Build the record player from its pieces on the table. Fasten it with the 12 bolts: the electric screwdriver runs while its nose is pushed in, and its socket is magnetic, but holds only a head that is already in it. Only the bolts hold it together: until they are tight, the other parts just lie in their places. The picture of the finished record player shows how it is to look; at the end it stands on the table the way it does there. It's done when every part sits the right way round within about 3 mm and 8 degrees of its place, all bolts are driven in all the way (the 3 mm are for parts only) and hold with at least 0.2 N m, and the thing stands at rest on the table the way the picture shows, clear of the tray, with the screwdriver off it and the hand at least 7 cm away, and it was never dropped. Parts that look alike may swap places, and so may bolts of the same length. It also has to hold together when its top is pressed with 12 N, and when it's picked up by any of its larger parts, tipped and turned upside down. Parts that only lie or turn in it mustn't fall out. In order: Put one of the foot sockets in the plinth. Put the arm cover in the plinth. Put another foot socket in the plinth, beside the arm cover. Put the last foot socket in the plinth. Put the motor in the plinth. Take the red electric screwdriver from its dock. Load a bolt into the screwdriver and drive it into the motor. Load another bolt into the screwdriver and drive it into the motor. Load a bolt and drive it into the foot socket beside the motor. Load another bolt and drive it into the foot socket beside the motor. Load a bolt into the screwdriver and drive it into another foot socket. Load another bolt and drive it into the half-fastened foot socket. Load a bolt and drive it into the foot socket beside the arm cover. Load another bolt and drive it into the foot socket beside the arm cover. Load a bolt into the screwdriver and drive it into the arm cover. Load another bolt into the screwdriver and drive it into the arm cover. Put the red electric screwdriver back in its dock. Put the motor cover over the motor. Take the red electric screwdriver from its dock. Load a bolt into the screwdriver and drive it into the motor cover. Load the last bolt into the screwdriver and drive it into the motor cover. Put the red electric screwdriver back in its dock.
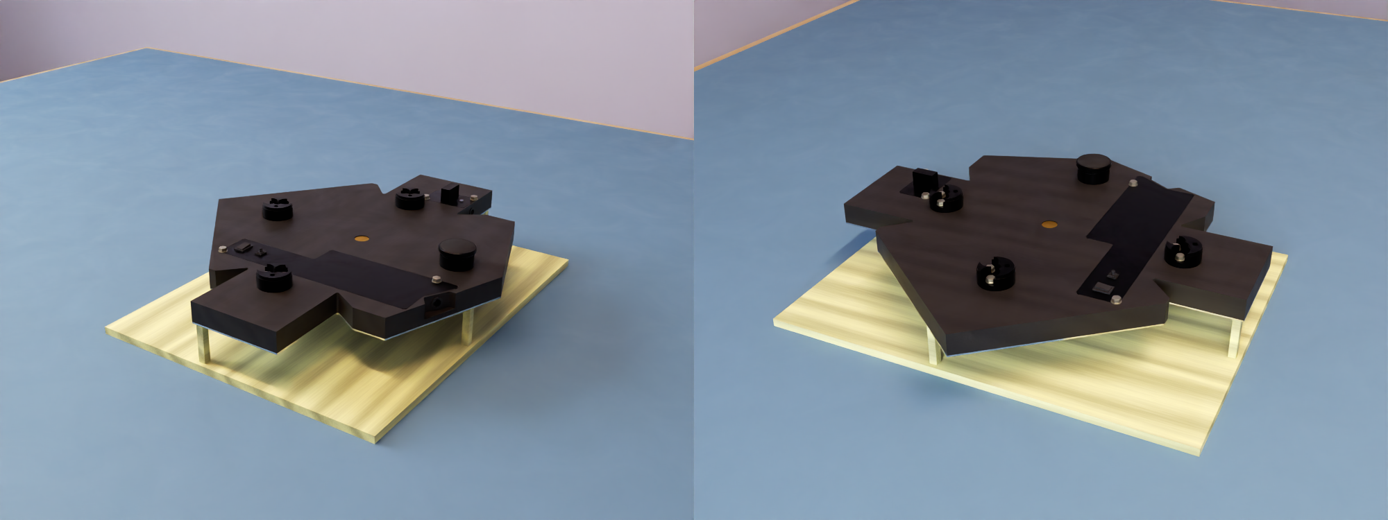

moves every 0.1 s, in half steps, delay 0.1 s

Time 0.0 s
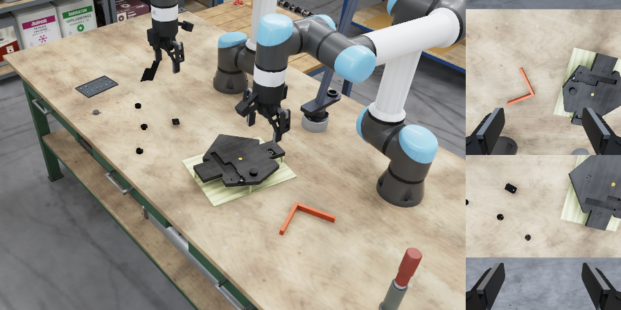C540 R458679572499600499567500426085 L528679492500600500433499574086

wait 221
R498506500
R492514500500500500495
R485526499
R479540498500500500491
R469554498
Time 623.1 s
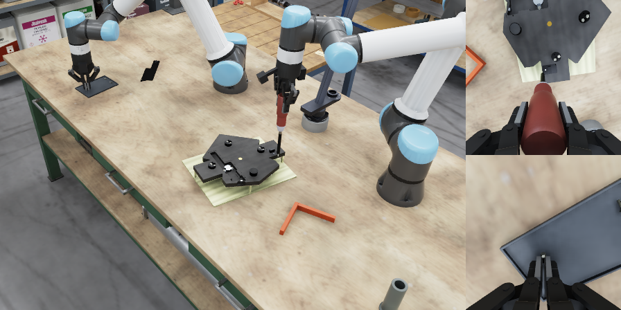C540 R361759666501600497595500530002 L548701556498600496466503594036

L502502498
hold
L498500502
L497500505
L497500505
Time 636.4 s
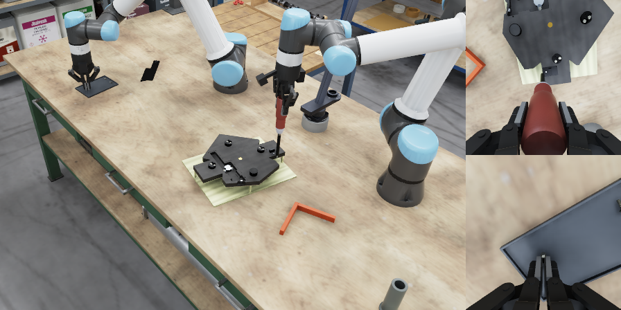C540 R361759666501600497595500530002 L547703557497600495466504594036

hold
hold
hold
hold
hold
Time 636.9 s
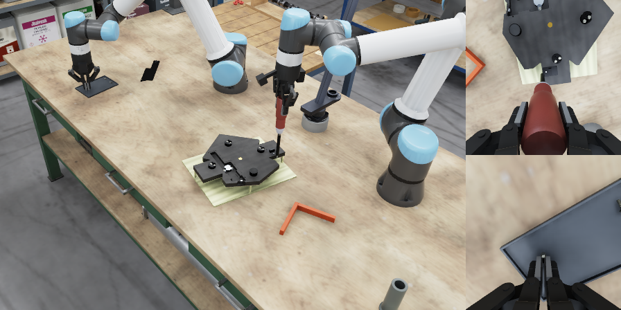C540 R361759666501600497595500530002 L547703557497600495466504594036

hold
hold
hold
hold
L501508504
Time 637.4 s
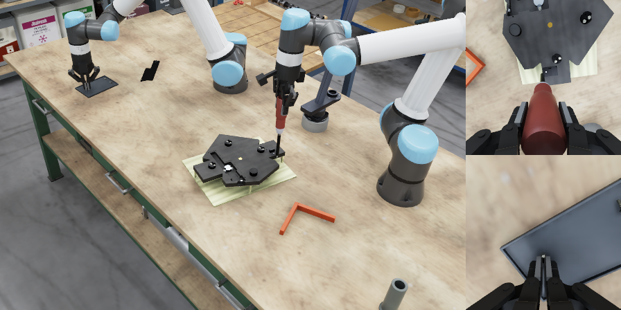C540 R361759666501600497595500530002 L547703557497600495466504594036

L501504504
L501502504
L501502504
hold
L498510502
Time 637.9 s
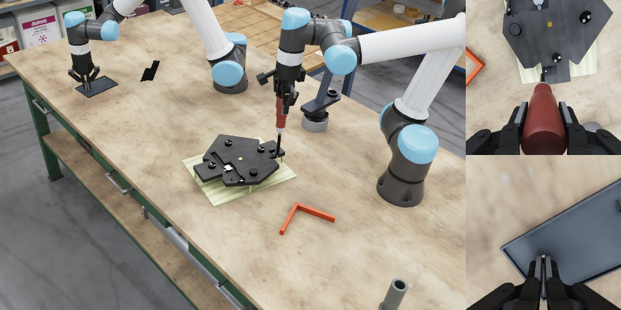C540 R361759666501600497595500530002 L548702557497600495466503594036

L498512502
L501512504
hold
hold
hold
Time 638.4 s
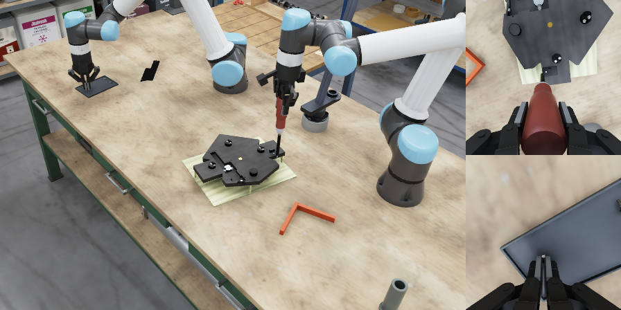C540 R361759666501600497595500530002 L548703557497600495466503594036

hold
hold
hold
hold
hold
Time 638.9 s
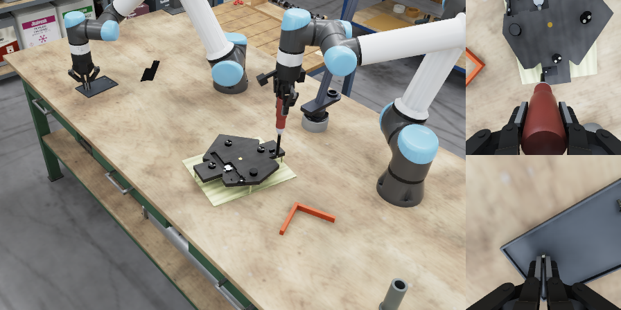C540 R361759666501600497595500530002 L548703557497600495466503594036

hold
hold
L501508504
L501504504
L501502504
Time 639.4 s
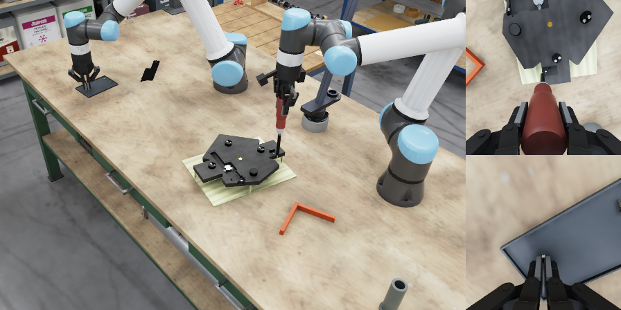C540 R361759666501600497595500530002 L548703557497600495466503594036

hold
hold
L499510504
L499512504
hold
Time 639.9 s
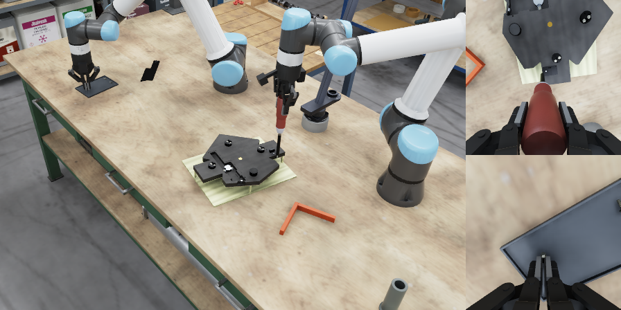C540 R361759666501600497595500530002 L548703557497600495466504594036

hold
hold
hold
hold
hold
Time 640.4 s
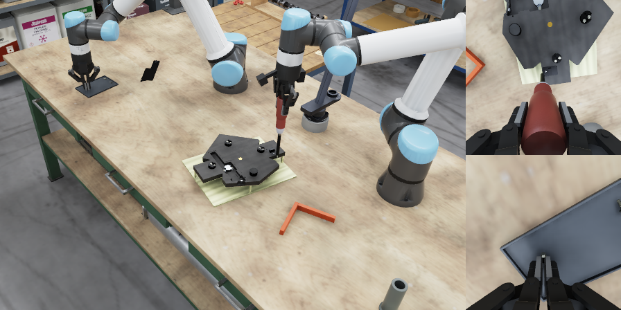C540 R361759666501600497595500530002 L548703557497600495466504594036

hold
hold
hold
hold
hold
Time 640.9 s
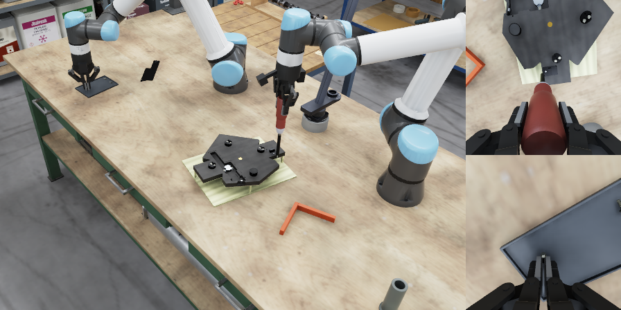C540 R361759666501600497595500530002 L548703557497600495466504594036

L499506504
L499504504
L499502504
hold
L499506504
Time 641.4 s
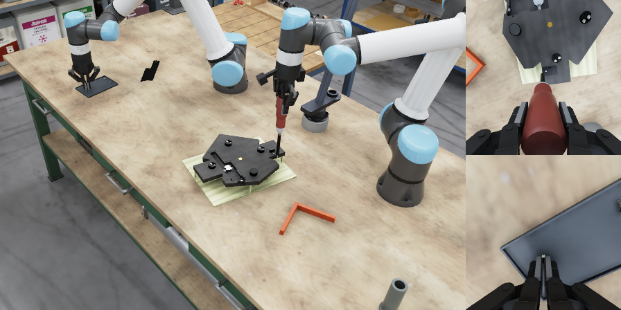C540 R361759666501600497595500530002 L548702557497600495466504594036

L499510504
L501512504
hold
hold
hold
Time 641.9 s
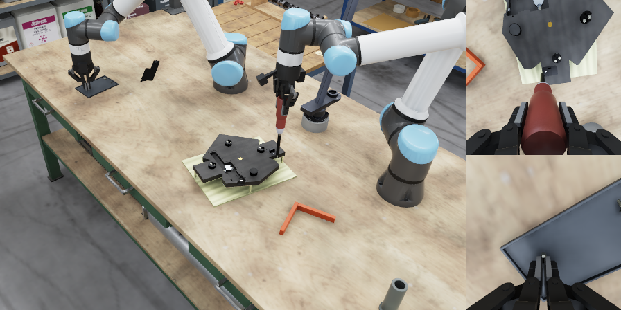C540 R361759666501600497595500530002 L548703557497600495466504594036

hold
hold
hold
hold
hold
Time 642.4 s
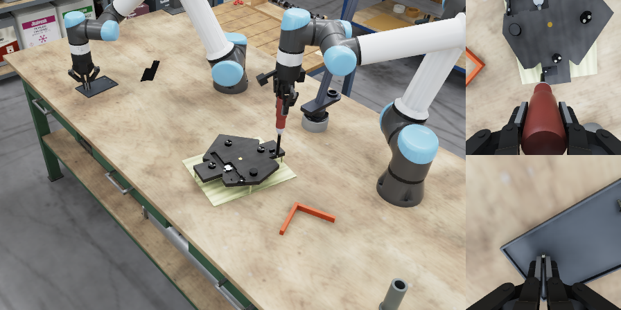C540 R361759666501600497595500530002 L548703557497600495466504594036

hold
hold
hold
L499508504
L498504502
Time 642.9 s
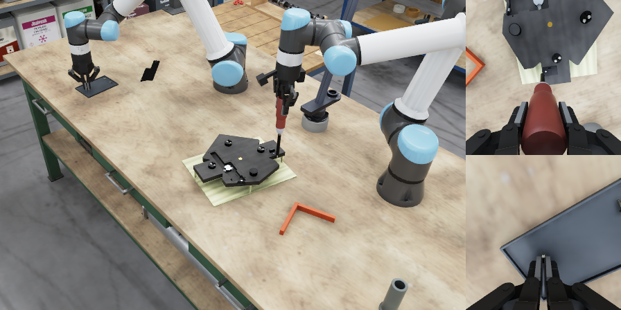C540 R361759666501600497595500530002 L548703557497600495466504594036

L498502502
hold
hold
L499510504
L499512504
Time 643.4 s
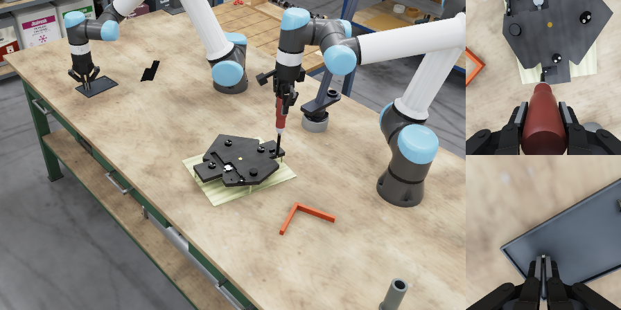C540 R361759666501600497595500530002 L547703557497600495466504594036

hold
hold
hold
hold
hold
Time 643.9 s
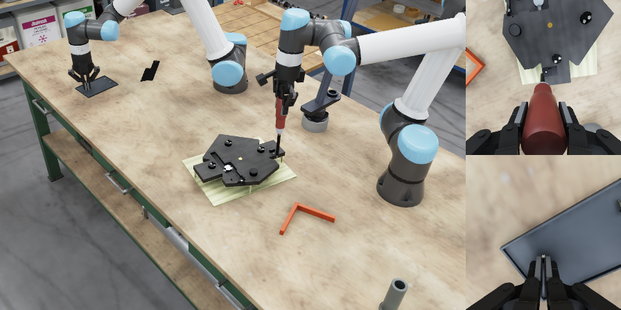C540 R361759666501600497595500530002 L547703557497600495466504594036

hold
hold
hold
hold
hold
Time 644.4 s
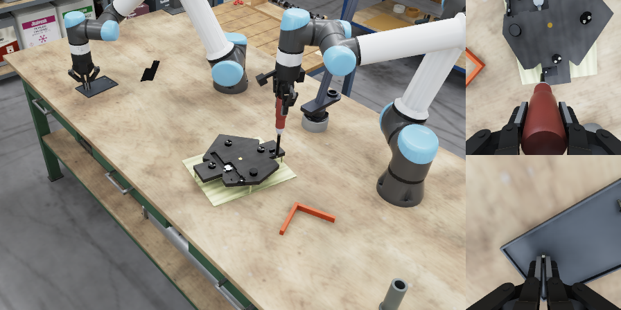C540 R361759666501600497595500530002 L547703557497600495466504594036

hold
hold
hold
hold
hold
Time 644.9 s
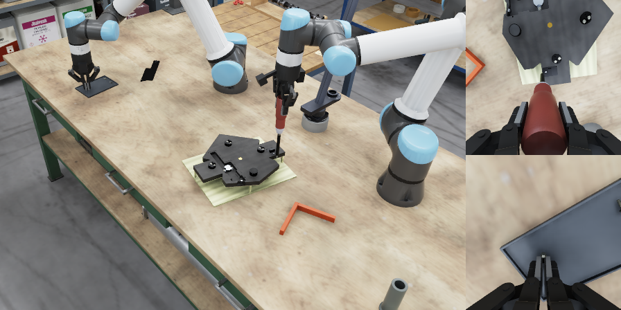C540 R361759666501600497595500530002 L547703557497600495466504594036

hold
hold
hold
hold
hold
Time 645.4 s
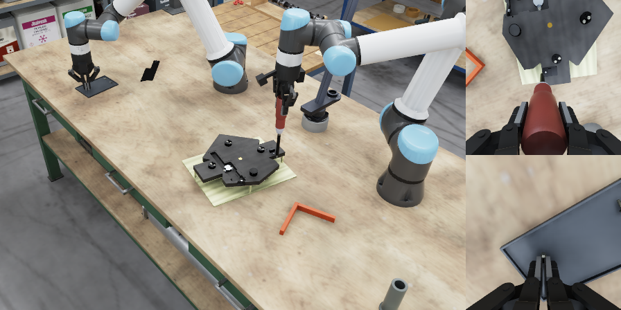C540 R361759666501600497595500530002 L547703557497600495466504594036

hold
hold
hold
hold
hold
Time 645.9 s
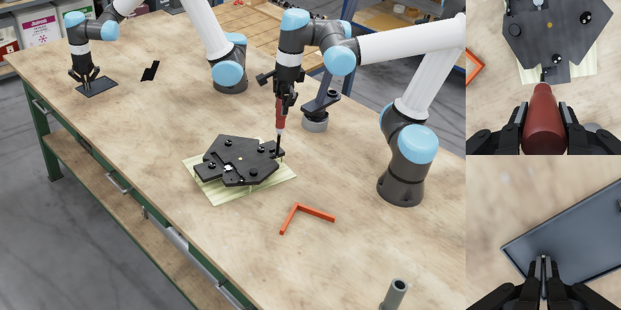C540 R361759666501600497595500530002 L547703557497600495466504594036

hold
hold
hold
hold
hold
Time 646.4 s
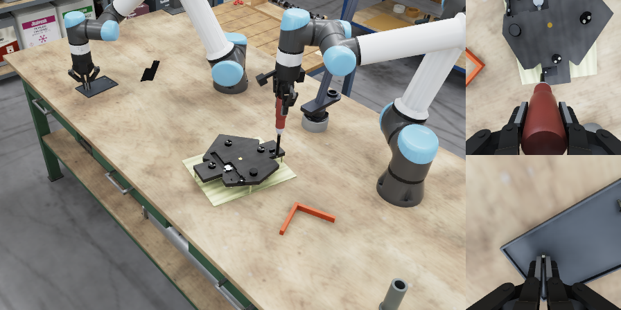C540 R361759666501600497595500530002 L547703557497600495466504594036

hold
hold
hold
hold
hold
